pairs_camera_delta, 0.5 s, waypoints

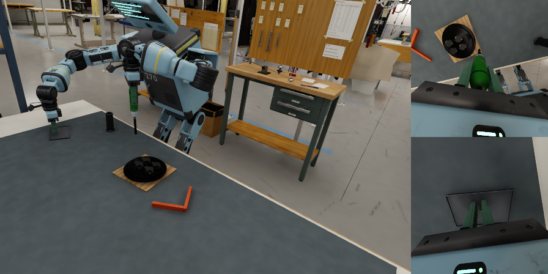R -803 -37 1369, -9 88 47, -55 -44 71, 12. L -309 -166 1099, -8 88 47, -38 -46 80, 33. Base. Camera 1466, 10 -88 -47

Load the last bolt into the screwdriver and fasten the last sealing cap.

R: position x=+0 y=+7 z=+4 rotation rx=-0.2 ry=-0.6 rz=-0.1 | L: position x=-74 y=-30 z=+52 rotation rx=+0.1 ry=-0.1 rz=+0.1 grip=-33 | base forward=+0 left=+0 turn_left=+0.0
